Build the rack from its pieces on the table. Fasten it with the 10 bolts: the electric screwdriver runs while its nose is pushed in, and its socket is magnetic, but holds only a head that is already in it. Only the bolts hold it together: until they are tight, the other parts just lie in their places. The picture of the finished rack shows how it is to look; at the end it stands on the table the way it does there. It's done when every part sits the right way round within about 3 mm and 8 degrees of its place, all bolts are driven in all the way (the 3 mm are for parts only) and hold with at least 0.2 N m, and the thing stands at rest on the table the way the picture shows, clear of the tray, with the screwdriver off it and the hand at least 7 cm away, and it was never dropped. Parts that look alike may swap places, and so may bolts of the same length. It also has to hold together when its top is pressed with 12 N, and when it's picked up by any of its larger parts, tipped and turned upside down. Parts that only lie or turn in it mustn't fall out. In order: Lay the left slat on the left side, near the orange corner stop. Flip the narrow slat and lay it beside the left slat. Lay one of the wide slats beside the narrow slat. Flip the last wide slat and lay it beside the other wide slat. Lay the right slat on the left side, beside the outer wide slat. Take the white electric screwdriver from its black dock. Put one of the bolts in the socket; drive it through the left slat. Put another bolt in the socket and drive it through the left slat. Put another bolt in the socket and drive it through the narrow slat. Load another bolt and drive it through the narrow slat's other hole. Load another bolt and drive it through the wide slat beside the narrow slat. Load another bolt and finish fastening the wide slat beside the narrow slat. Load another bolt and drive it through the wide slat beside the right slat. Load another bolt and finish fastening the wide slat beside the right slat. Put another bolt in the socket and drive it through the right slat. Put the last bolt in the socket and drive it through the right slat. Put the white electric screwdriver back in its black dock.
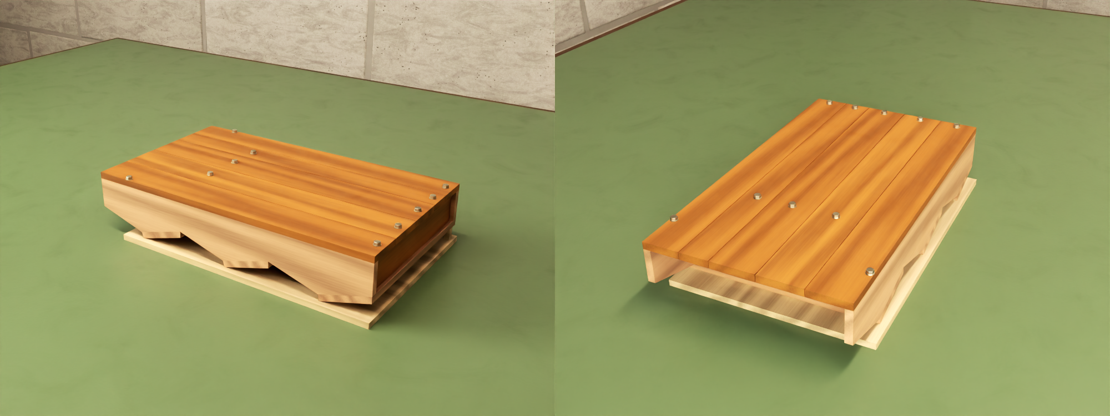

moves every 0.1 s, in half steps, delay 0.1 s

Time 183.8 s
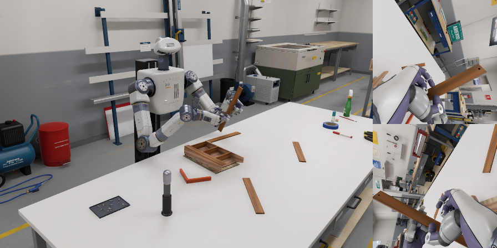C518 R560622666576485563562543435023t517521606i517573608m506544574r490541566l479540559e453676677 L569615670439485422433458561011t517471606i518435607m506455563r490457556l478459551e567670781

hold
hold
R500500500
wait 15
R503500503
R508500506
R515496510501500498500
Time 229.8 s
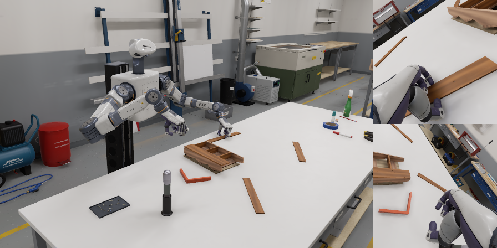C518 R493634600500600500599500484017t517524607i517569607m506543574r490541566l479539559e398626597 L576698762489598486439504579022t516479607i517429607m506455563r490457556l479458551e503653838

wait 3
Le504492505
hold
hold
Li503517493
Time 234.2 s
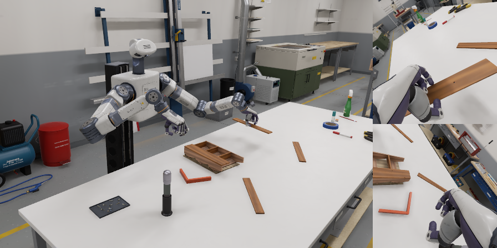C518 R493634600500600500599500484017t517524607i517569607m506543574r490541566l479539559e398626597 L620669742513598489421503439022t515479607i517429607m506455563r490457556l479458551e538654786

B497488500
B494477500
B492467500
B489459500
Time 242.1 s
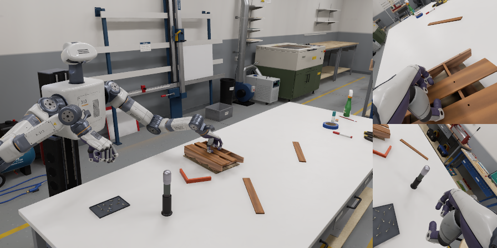C518 R423634528500600500599500485017t517524607i517569607m506543574r490541566l479539559e328626524 L551684669514598484421501438024t516480608i517428607m506455563r490457556l478458551e463659714

Lt500502500i500498500m500501502r500501502l500501501
Lt501501500l500501502
hold
Lt500502500
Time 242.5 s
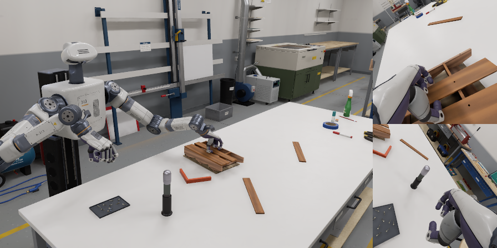C518 R423634528500600500599500485017t517524607i517569607m506543574r490541566l479539559e328626524 L550684669513598484421501438027t515482607i516425607m506456565r490458558l479459552e463659714

Lt500502500
L500500500501500502500
L500500500499500502500t501502501
L500500500493500510500
L502500501485500519500
L500498500482500524500
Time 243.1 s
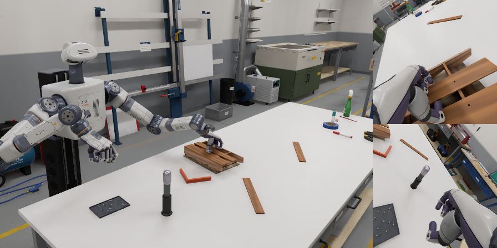C518 R423634528500600500599500485017t517524607i517569607m506543574r490541566l479539559e328626524 L550684669511598483421498438028t516483608i516425607m506456565r490458558l479459553e463659714

L497498497483500522500t500499499m500500504r500501503l500501503
L494498493487500514500i500499500m500500506r500501505l500501504
L489500491m500500506r500501505l500501505
L486500489499500502500t500499499m500501504r500500504
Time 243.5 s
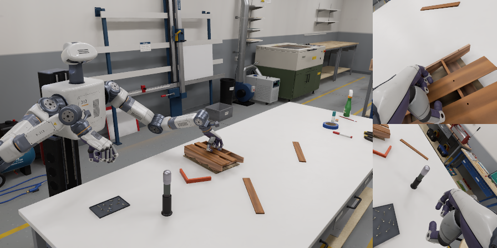C518 R423634528500600500599500485017t517524607i517569607m506543574r490541566l479539559e328626524 L549683668497596472423480440028t516483607i516424607m506456569r490459561l478460555e465657712

L484500488m500501503r500500503
L486500489l501500501
L487500491
L492500494
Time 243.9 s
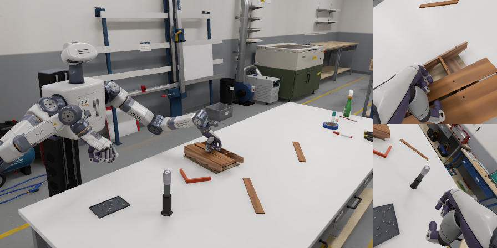C518 R423634528500600500599500485017t517524607i517569607m506543574r491541566l479539559e328626524 L547683666496596471423479440027t516482606i516424607m506457573r490459566l479461559e464658711

L495500497m500500501
L500500500
L503498503
L506490505
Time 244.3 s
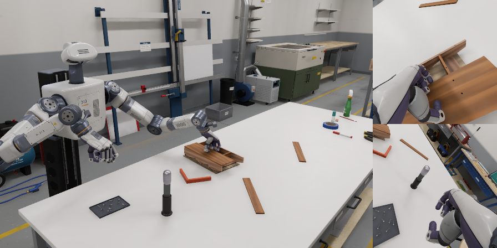C518 R423634528500600500599500485017t517524607i517569607m506543574r490541566l479540559e328626524 L545683665496596471423479440027t516482606i516424607m506457574r490459566l479461559e464658711

L504480505l500500501
L501464502e512484505
L495454497
L494450493
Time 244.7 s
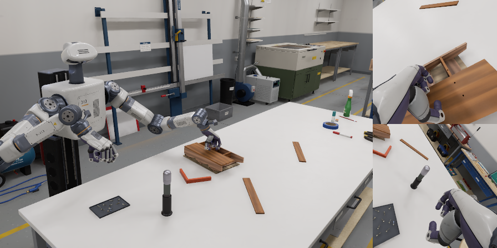C518 R423634528500600500599500485017t517524607i517569607m506543574r490541566l479540559e328626524 L546680666496596471423479440027t516482606i516424607m506457574r490459566l479461560e465657711

L494458493
L499472496
L499488498
hold
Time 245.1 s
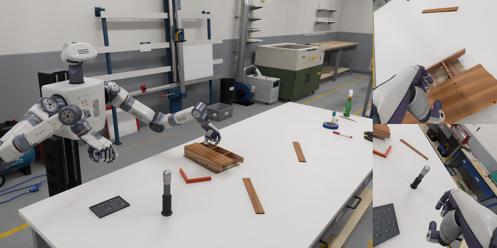C518 R423634528500600500599500485017t517524607i517569607m506543574r490541566l479540559e328626524 L545671665496596471423479440027t516482606i516424607m506457574r490459566l479461560e467654711

hold
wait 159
Rt500497500i499504501
R504504493500502500500t499491500i499509500 L496490501
R509510481502506499500 L492478502
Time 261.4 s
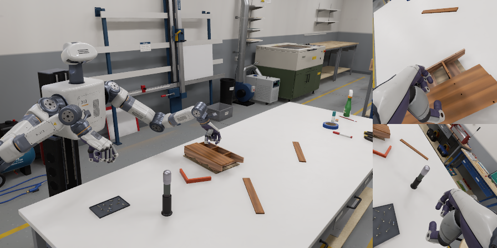C518 R423634528500600500599500485020t516522607i517571608m506543574r490541566l479540559e328626524 L545671665496596471423479440027t516482606i516424607m506457574r490459566l479461560e467654711

R515520460504512499500 L483456505
R522530439506518498500i500502500 L471438508500502500500
R531540420505524496500 L462426511502510499500
R537546406507528496500 L456424513504522499500
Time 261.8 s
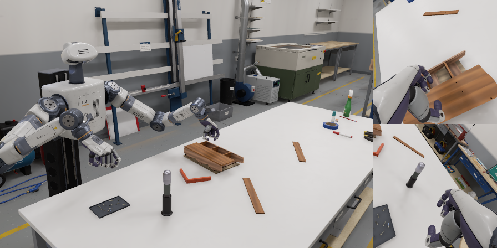C518 R426637521501600502597500478030t516516607i516578607m506543574r490541566l479540559e329628524 L542664666496596471423479440027t516482606i516424607m506457574r490459566l479461560e468653712

R542550400507530496500 L451434512508538500500
R541550398507530494500 L450446515510550497500
R539550399505530494500 L452458514512562497500e499480561
R539550397505532494500 L452464514511570495500e498464586
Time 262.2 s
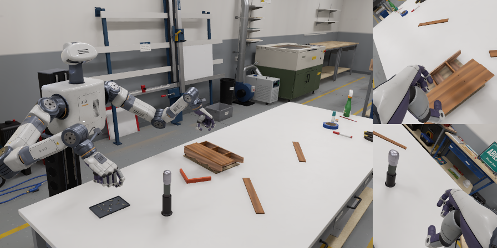C518 R434646503505600508592499460031t516516607i516578607m506543574r490541566l479540559e336632524 L533651668492597477411483457027t516482606i516424607m506457574r490459566l479461560e469650717

R537548400504530493500 L452468514510572493500e497446603
R536546402504530493500 L450470515508572493500e490444603
R531538412504526493500 L448468515508574491500
R527530430503522495500 L447468511505574490500
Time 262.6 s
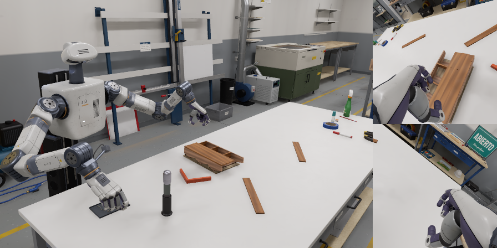C518 R442657481511599511580498440031t516516607i516578607m506543574r490541566l479540559e349636526 L522643672489599491401490508027t516482606i516424607m506457574r490459566l479461560e467639739

R520520453501514496500 L448470513505572488500
R513512473499508498500 L448470515503572489500
R504506486498504499500 L453472516501568489500
L458476512499560490500
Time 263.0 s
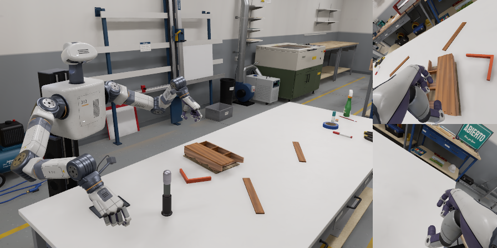C518 R446661473514598512575497434031t516516607i516578607m506543574r490541566l479540559e354636526 L513638674494600499413495548027t516482606i516424607m506457574r490459566l479461560e464637747

L469482507500544492500
L478488504501528496500
L488492501499516498500
hold
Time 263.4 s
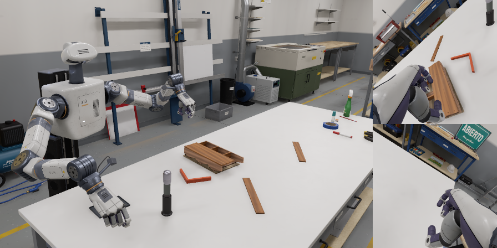C518 R446661472514598511574496433031t516516607i516578607m506543574r490541566l479540559e354636526 L506634676500600500433500574027t516482606i516424607m506457574r490459566l479461560e460635752

hold
hold
hold
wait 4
B501502501
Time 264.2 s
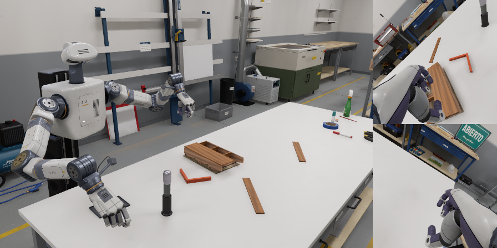C518 R446661472514598510574496433031t516516607i516578607m506543574r490541566l479540559e354636526 L505634676500600500435500576027t516482606i516424607m506457574r490459566l479461560e460635753

B502506502
B503511504
B504517505
B506522507
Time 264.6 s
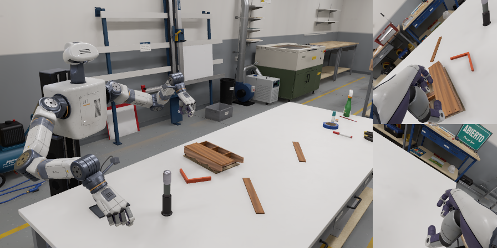C518 R449661474514598511575496434031t516516607i516578607m506543574r490541566l479540559e357636528 L507633679500600500434500575027t516482606i516424607m506457574r490459566l479461560e461635755

B508527509
R502500501 L502502501 B509531511
B510535512
B512540513
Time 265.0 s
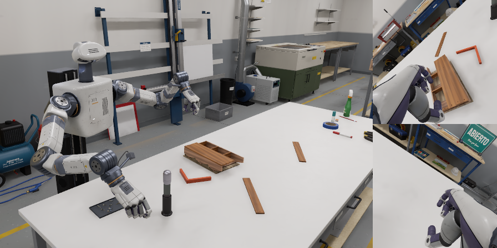C518 R463661486514598511577496436031t516516607i516578607m506543574r490541566l479540559e368636536 L516634692500600500432500574027t516482606i516424607m506457574r490459566l479461560e467635766

B514544515
B516548516
B517551518
B518555519
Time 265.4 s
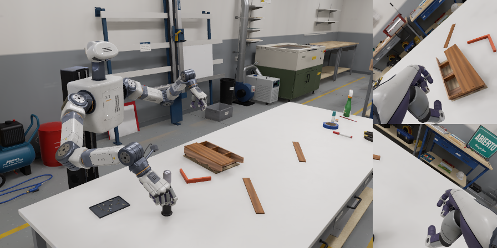C518 R485661505514598512579496439031t516516607i516578607m506543574r490541566l479540559e387636550 L528634713500600500429500570027t516482606i516424607m506457574r490459566l479461560e476635783

B521558520
B524561521
B525563521
B527566522
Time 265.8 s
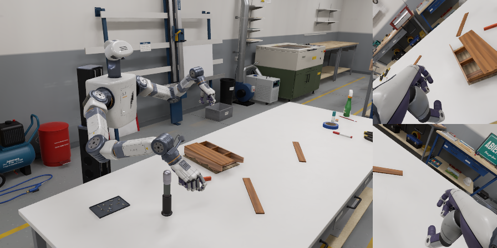C518 R514661530513598512583496444031t516516607i516578607m506543574r490541566l479540559e412636569 L545634740500600500425500566027t516482606i516424607m506457574r490459566l479461560e487635807

B529567523
B530568524
B532570525
B535570525
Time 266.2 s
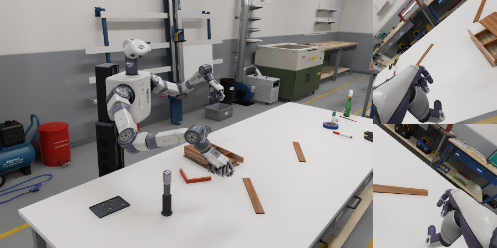C518 R550661564512598513587496450031t516516607i516578607m506543574r490541566l479540559e449636598 L565633777500600500420500560027t516482606i516424607m506457574r490459566l479461560e505635842

B537570525
B537569525
B537567524
B539567524
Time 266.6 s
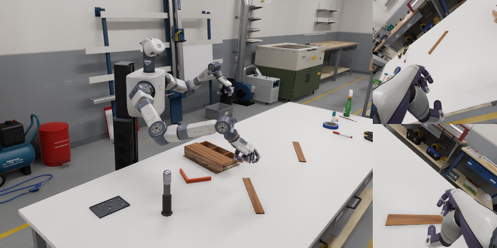C518 R581661593511598514590496456031t516516607i516578607m506543574r490541566l479540559e474636617 L583634806500600499417500555027t516482606i516424607m506457574r490459566l479461560e516635864

B540566524
B541564525
B541561524
B540559523
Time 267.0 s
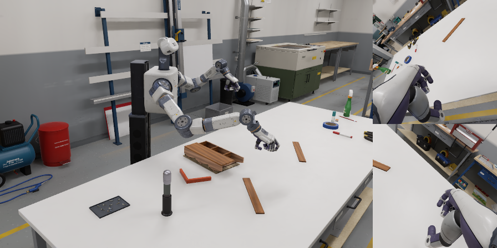C518 R614661627510598515593496463031t516516607i516578607m506543574r490541566l479540559e505636643 L600634839500600499413500549027t516482606i516424607m506457574r490459566l479461560e530635892

B540557522
B540553521
B539550520
B536547519
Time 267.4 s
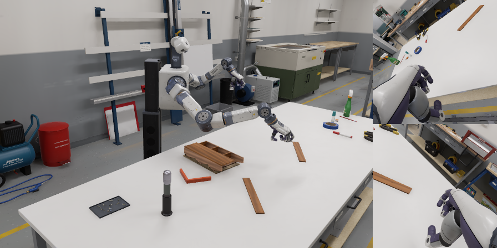C518 R643661657509598515595496468031t516516607i516578607m506543574r490541566l479540559e534636667 L616634868500600499410500543027t516482606i516424607m506457574r490459566l479461560e542635917

B534544518
B533540517
B531536515
B529533514
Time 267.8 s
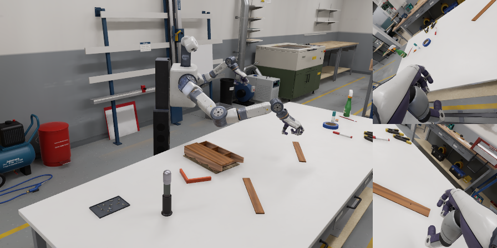C518 R665660682508598516596496473031t516516607i516578607m506543574r490541566l479540559e557636687 L627634891500600499408501539027t516482606i516424607m506457574r490459566l479461560e552635937

B526529512
B523525511
B520521509
B516517508
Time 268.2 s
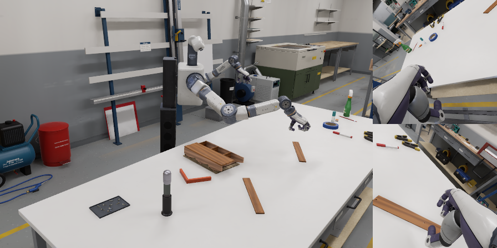C518 R681661699508598516597496477031t516516607i516578607m506543574r490541566l479540559e573636701 L636634907500600499407500536027t516482606i516424607m506457574r490459566l479461560e559635951

B513514506
B509510505
B506506503
hold
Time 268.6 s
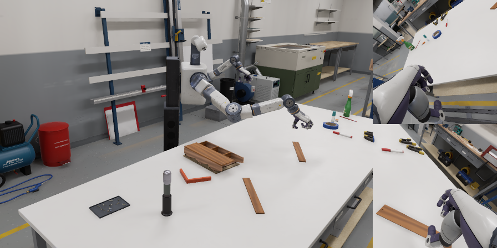C518 R688661707507598516598496478031t516516607i516578607m506543574r490541566l479540559e581636709 L639634914500600499406500534027t516482606i516424607m506457574r490459566l479461560e562635958

hold
hold
hold
hold
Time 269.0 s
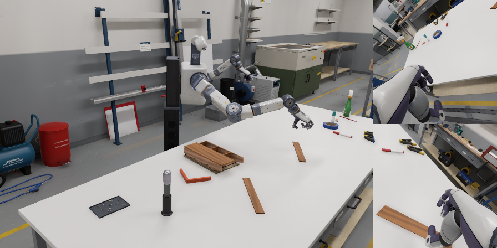C518 R688661707507598516598496478031t516516607i516578607m506543574r490541566l479540559e582636709 L639633914500600500406500534027t516482606i516424607m506457574r490459566l479461560e562635959

hold
hold
hold
hold
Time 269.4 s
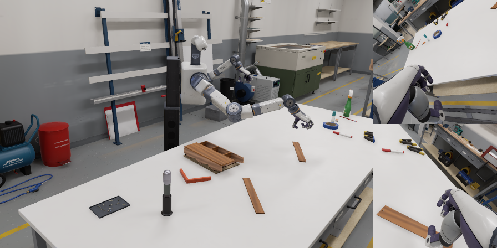C518 R688661707507598516598496478031t516516607i516578607m506543574r490541566l479540559e582636709 L639634914500600500406500534027t516482606i516424607m506457574r490459566l479461560e562635959

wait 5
R500502500
R502534506
R505570511
R505572511500498500500
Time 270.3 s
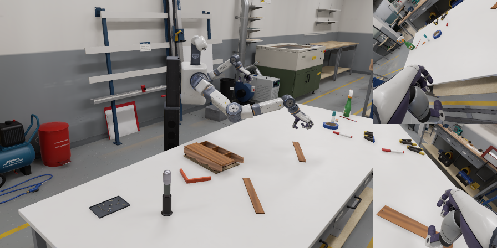C518 R688662707508598516598496478031t516516607i516578607m506543574r490541566l479540559e581637710 L639634914500600500406500534027t516482606i516424607m506457574r490459566l479461560e562635959

R504536505
R500506500500500500500
R498498501
hold
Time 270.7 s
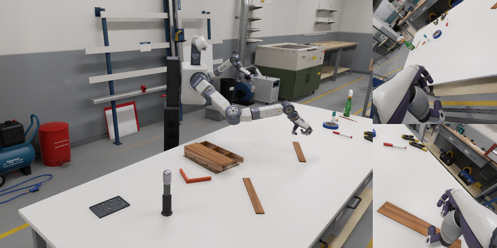C518 R689672709507598516598496479031t516516607i516578607m506543574r490541566l479540559e581640711 L640634914500600500406500534027t516482606i516424607m506457574r490459566l479461560e562635959

hold
hold
hold
hold
